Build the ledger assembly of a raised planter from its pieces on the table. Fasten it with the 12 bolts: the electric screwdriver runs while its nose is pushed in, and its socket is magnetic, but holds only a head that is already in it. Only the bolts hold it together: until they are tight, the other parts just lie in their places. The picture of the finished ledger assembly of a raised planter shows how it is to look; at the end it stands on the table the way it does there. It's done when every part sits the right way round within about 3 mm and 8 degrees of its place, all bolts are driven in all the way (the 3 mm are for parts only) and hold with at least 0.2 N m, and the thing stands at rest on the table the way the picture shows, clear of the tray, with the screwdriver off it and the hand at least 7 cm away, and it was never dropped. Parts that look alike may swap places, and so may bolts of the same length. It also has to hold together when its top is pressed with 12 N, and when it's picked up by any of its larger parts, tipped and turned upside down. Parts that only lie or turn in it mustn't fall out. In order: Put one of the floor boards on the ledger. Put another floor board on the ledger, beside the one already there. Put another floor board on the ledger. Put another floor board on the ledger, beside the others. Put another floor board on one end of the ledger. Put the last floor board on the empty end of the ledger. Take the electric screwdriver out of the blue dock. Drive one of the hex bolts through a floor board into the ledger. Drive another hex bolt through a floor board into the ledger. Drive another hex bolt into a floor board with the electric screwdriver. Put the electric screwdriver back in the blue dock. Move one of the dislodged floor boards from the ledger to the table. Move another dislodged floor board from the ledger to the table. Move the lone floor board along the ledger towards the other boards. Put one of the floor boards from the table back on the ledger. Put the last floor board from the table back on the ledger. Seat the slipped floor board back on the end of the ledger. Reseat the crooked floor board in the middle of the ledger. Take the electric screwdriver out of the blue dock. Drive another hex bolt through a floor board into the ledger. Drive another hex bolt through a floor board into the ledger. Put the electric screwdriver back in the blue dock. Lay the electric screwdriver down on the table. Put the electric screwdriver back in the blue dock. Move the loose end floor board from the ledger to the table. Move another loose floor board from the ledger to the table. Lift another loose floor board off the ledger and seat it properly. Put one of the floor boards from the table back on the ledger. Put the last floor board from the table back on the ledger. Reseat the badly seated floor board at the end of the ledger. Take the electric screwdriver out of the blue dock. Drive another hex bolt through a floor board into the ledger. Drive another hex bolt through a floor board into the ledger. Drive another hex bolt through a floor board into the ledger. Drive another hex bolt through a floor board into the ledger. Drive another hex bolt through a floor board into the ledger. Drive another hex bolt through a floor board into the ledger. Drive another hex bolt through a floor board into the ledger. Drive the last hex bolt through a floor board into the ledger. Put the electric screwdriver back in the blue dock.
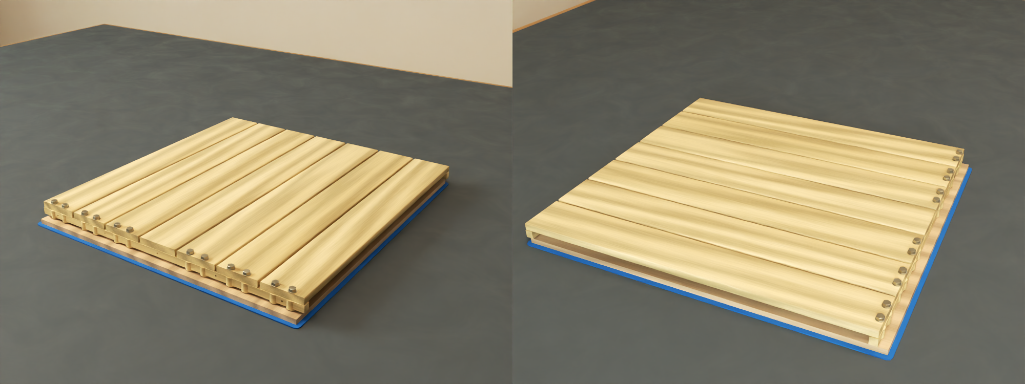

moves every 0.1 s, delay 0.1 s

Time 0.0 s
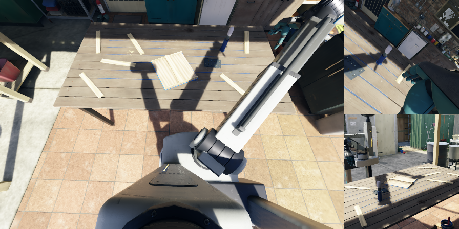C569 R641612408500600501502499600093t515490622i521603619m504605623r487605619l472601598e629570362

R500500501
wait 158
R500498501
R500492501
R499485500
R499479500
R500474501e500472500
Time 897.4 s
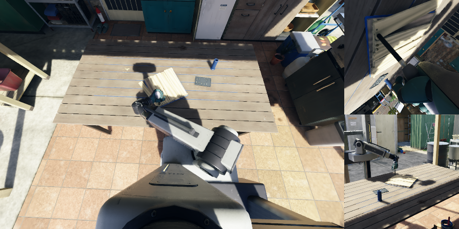C569 R487685358598511514483533593000t536565602i519532574m505529574r492526569l480527569e462656314

R500498501499501498500
hold
R500499502500500497500t498505498
R500500502500500497500
Rt498505497
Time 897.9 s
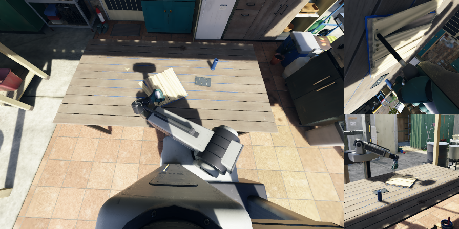C569 R487684358598511514483535592000t536565602i519532574m505529574r492526569l480527569e462655314

hold
hold
hold
hold
hold
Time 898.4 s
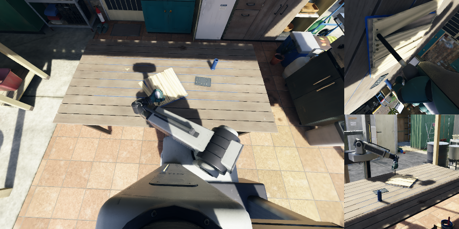C569 R487685358598511514483535592000t536565602i519532574m505529574r492526569l480527569e462655314

hold
hold
hold
Rr499502482
hold
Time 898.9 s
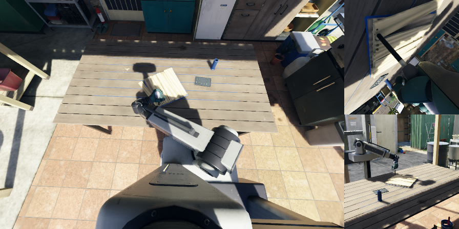C569 R487685358598511514483535592000t536565602i519532574m505529574r492526569l480527569e462655314

hold
hold
hold
hold
hold
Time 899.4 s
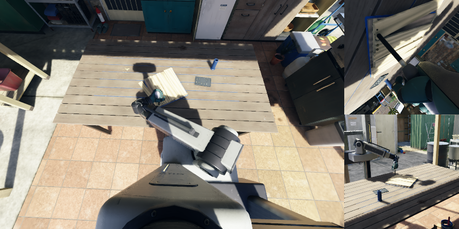C569 R487685358598511514483535592000t536565602i519532574m505529574r492526569l480527569e462655314

hold
Rr499503483
hold
R501500502
R502500502
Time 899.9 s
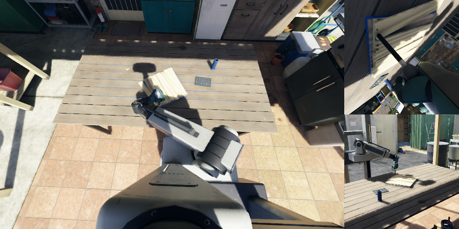C569 R487685358598511514483535592000t536565602i519532574m505529574r491526569l480527569e462655314

R501499502500501498500
hold
R500500502500500498500
R501500502500500498500r500503483
hold
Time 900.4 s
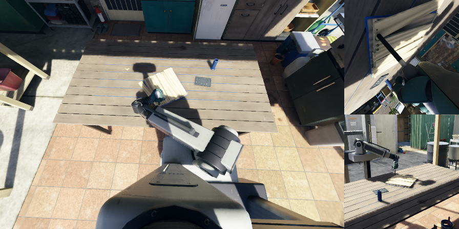C569 R487685358598512514483536592000t536565602i519532574m505529574r492526569l480527569e462655314

hold
hold
hold
hold
hold
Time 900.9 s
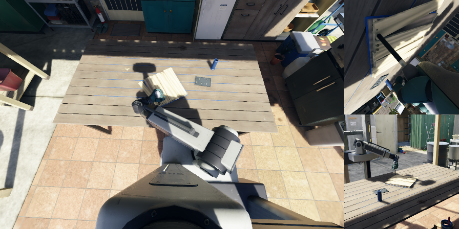C569 R487685358598512514483536592000t536565602i519532574m505529574r492526569l480527569e462655314

hold
hold
Rt498505497
hold
hold
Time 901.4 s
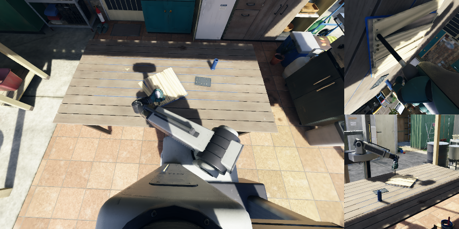C569 R487685358598512514483536592000t536565602i519532574m505529574r492526569l480527569e462655315

hold
Rl503501479
Rr499503484
hold
Rl502501479
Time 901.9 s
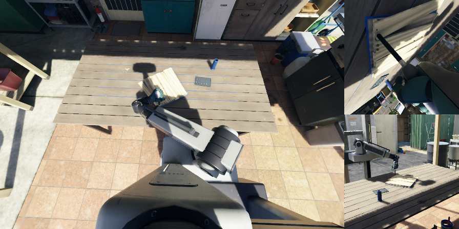C569 R487685358598512514483536592000t536565602i519532574m505529574r492526569l480527569e462655315

hold
hold
R501500501
R501500501500501497500
hold
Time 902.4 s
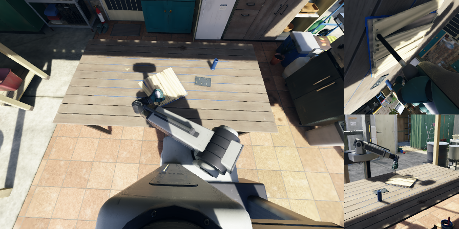C569 R487685358598512514483536592000t536565602i519532574m505529574r491526569l480527569e462655315

R500500501499500497500
hold
R501500501r500503484
hold
hold
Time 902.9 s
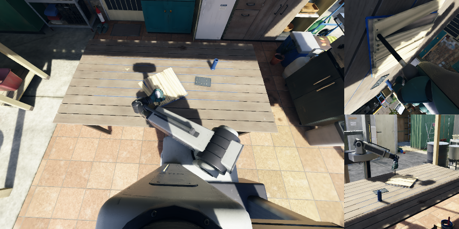C569 R487685358598512514483537591000t536565602i519532574m505529574r492526569l480527569e462655315

hold
hold
hold
hold
hold
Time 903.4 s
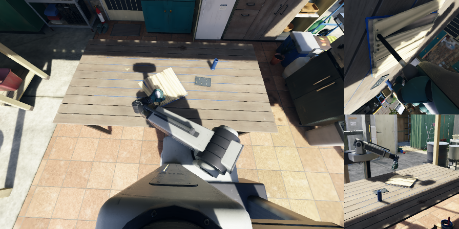C569 R487685358598512514483537591000t536565602i519532574m505529574r492526569l480527569e462655315

hold
hold
hold
hold
hold
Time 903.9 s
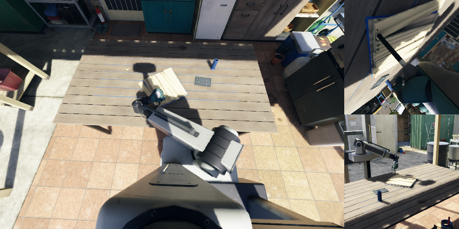C569 R487685358598512514483537591000t536565602i519532574m505529574r492526569l480527569e462655315

hold
hold
Rr499503484
hold
hold
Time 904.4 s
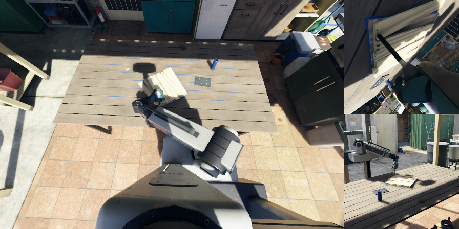C569 R487685358598512514483537591000t536565602i519532574m505529574r492526569l480527569e462655315

hold
hold
R501500501500501498500t498506497
hold
R500499501
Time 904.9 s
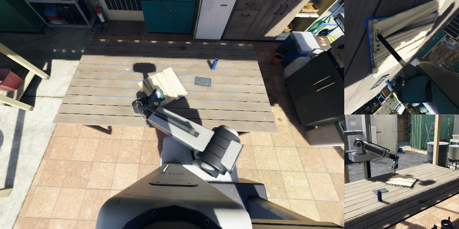C569 R488685358598512514483537591000t536565602i519532574m505529574r492526569l480527569e462655315

hold
Rr500503484
hold
hold
Rt498505497
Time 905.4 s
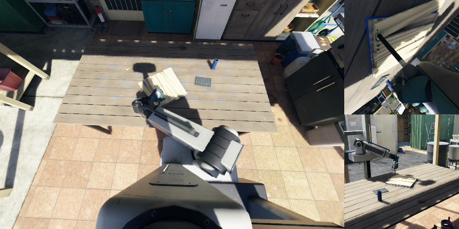C569 R487685358598512514483537591000t536565602i519532574m505529574r492526569l480527569e462655315

hold
hold
hold
hold
hold
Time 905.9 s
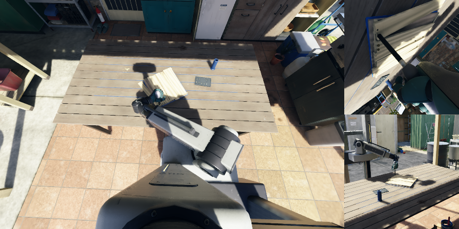C569 R487685358598512514483537591000t536565602i519532574m505529574r492526569l480527569e462655315

hold
Rr499503484
hold
hold
hold
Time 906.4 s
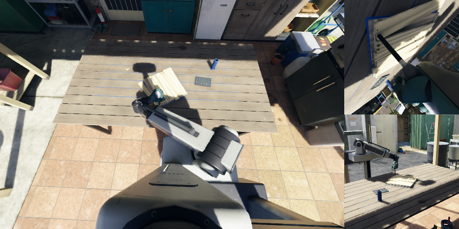C569 R487685358598512514483537591000t536565602i519532574m505529574r492526569l480527569e462655315

hold
hold
Rt497505497
hold
hold
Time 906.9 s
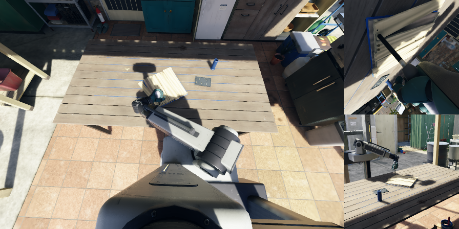C569 R487685358598512514483537591000t536565602i519532574m505529574r492526569l480527569e462655315

hold
hold
hold
hold
Rt498504497
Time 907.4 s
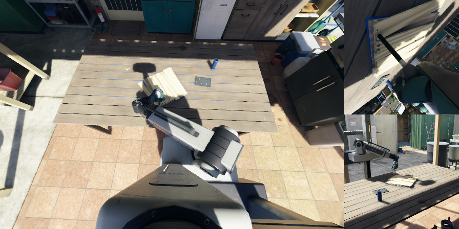C569 R488685358598512514483537591000t535565602i519532574m505529574r492526569l480527569e462655315

Rr500503484
hold
hold
hold
Rt499504498
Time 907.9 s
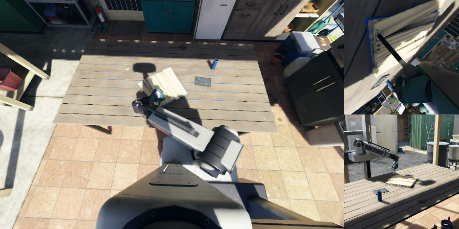C569 R487685358598512514483537591000t535565601i519532574m505529574r492526569l480527569e462655315

hold
hold
hold
hold
hold
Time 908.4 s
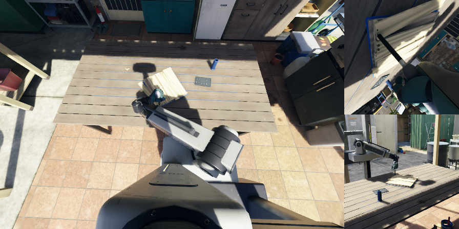C569 R487685358598512514483537591000t536565602i519532574m505529574r492526569l480527569e462655315

hold
Rr499503484
hold
Rt498505498
hold
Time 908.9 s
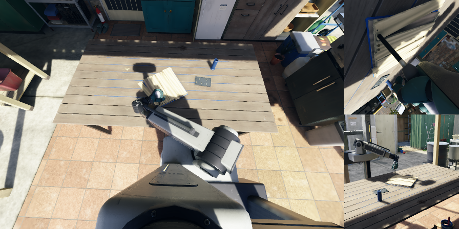C569 R487685358598512514483537591000t536565602i519532574m505529574r492526569l480527569e462655315

hold
Rt498505497
hold
hold
Rl503501479
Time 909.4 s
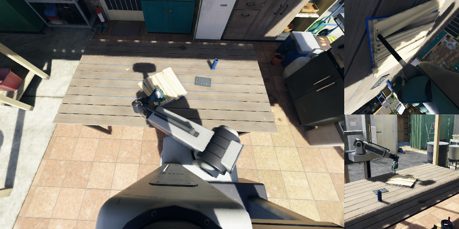C569 R487685358598512514483537591000t536565602i519532574m505529574r492526569l480527569e462655315

hold
hold
Rl502501479
hold
hold
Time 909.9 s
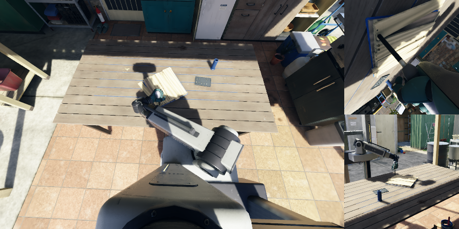C569 R487685358598512514483537591000t536565602i519532574m505529574r492526569l480527569e462655315

Rt498506496
hold
Rr500503484
hold
Rt498505497
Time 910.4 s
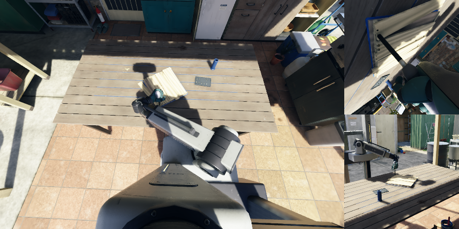C569 R488685358598512514483537591000t536565602i519532574m505529574r492526569l480527569e462655315

hold
hold
hold
hold
hold
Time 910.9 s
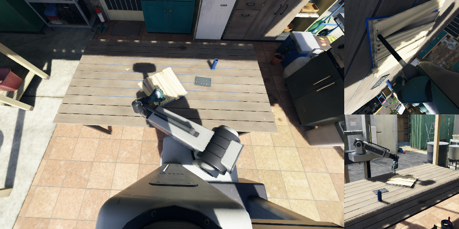C569 R487685358598512514483537591000t536565602i519532574m505529574r492526569l480527569e462654315

hold
R501500501
R502500501501500499500
R503501500501500500500
R504502500501501500500
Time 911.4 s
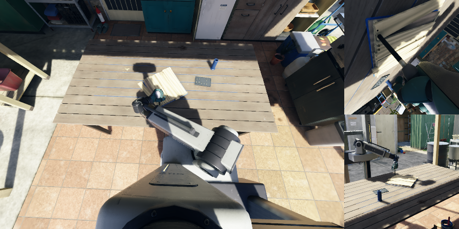C569 R488685358598513514482537591000t536565602i519532574m505529574r492526569l480527569e463654314

R504501500
R502501500501500499500
hold
hold
hold
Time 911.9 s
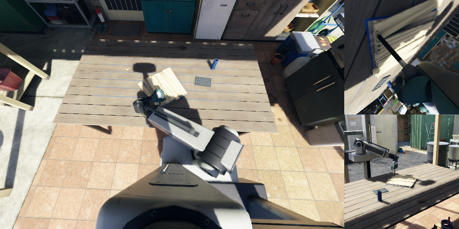C569 R489685358598516514482536591000t536565602i519532574m505529574r492526569l480527568e464654314

hold
hold
Rr499503483
hold
hold
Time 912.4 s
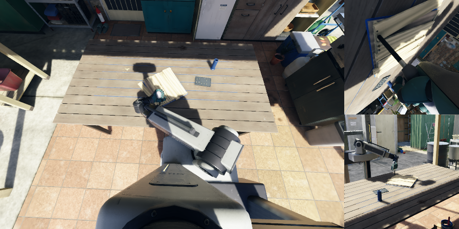C569 R489685358598515513482536591000t536565602i519532574m505529574r491526569l480527568e464654314

hold
Rr500503483
R501500501
R501500502
R501500502500500499500
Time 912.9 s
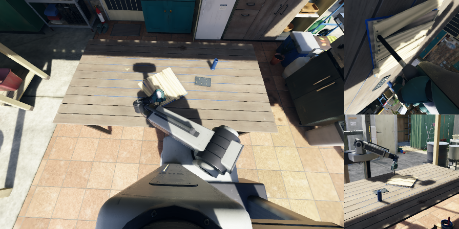C569 R489685358598515513482536591000t536565602i519532574m505529574r492526569l480527568e464654314

hold
R501499501
Rl503502480
hold
hold
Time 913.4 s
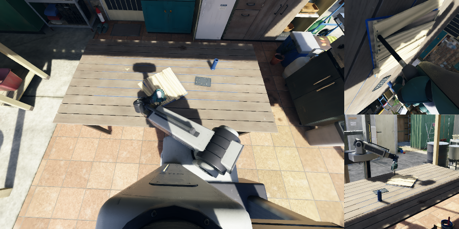C569 R489685358598516513482537591000t536565602i519532574m505529574r492526569l480527568e465653314

hold
hold
hold
hold
Rl502501480
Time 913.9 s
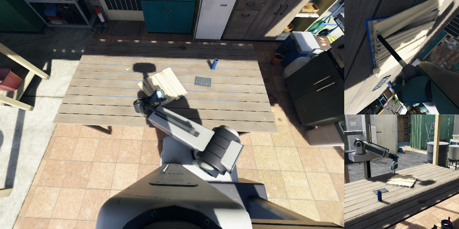C569 R489685358598515514481537591000t536565602i519532574m505529574r492526569l480527568e465653314

R501500501
R502500502500501500500
hold
R503501502501500500500
R502501501501500501500
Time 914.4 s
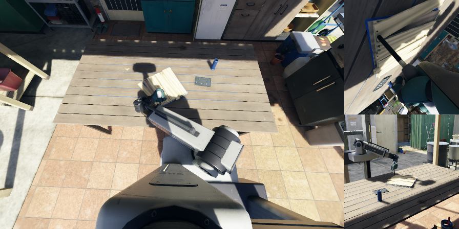C569 R490686358598516513481538591000t536565602i519532574m505529574r492526569l480527568e465653315

hold
R501500502
hold
R501500501r500503484
hold
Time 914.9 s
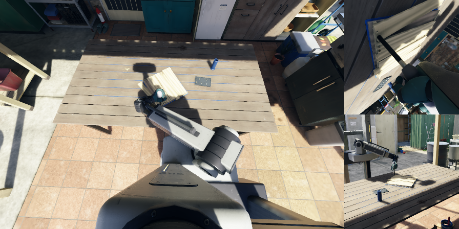C569 R490686359598517513481538591000t536565602i519532574m505529574r492526569l480527568e466653315

hold
hold
Rl503502481
hold
hold
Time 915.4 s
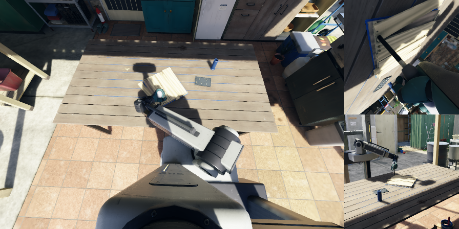C569 R490686358598517513481538591000t536565602i519532574m505529574r492526569l480527568e466653315

hold
R501499501
Rt498506497
hold
hold
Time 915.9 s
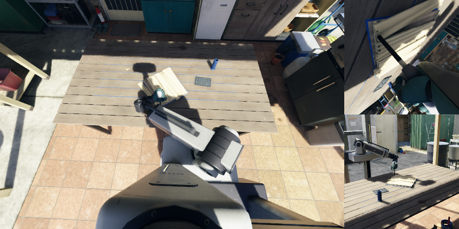C569 R494689355598517513481538591000t536566602i519532574m505529574r492526569l480527568e470656311

Rl502501481
hold
Rt498505497
hold
hold
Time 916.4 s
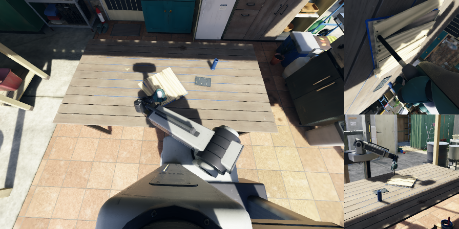C569 R494689355598517513481538591000t536566602i519532574m505529574r492526569l480527568e470656311

hold
hold
hold
R500499501500500500500
R500499501500500499500
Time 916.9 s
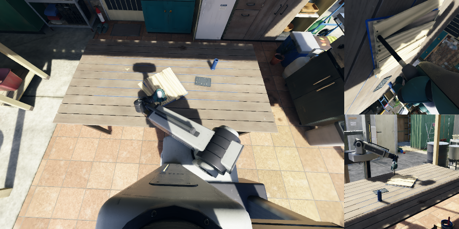C569 R494689355598517513481538590000t536566602i519532574m505529574r492526569l480527568e470656311

R500499501
Rl503502481
hold
hold
hold
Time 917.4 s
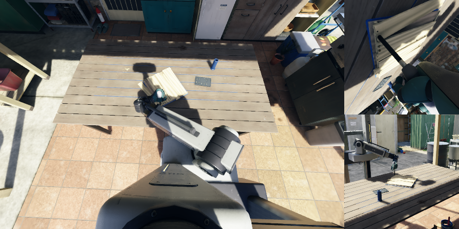C569 R490685358598516513481539590000t536566602i519532574m505529574r492526569l480527568e465653315

hold
Rl502501481
hold
Rt498504497
hold
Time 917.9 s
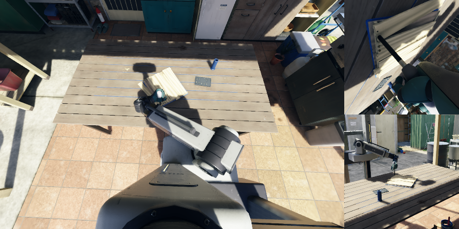C569 R490685358598517513481539590000t536566602i519532574m505529574r492526569l480527568e465653315

hold
R502500501500501500500
hold
R502500501500500501500
hold
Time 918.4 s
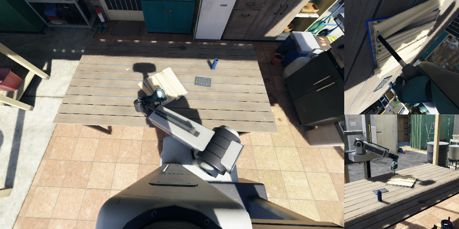C569 R494689355598518513481539590000t536566601i519532574m505529574r492526569l480527568e470656312

Rt499504498
R501499501
hold
hold
Rt498504498
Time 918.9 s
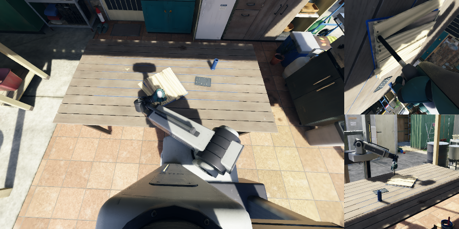C569 R494689355598518513481539590000t536565602i519532574m505529574r492526569l480527568e470656312

hold
hold
Rr499503483l503502481
hold
hold
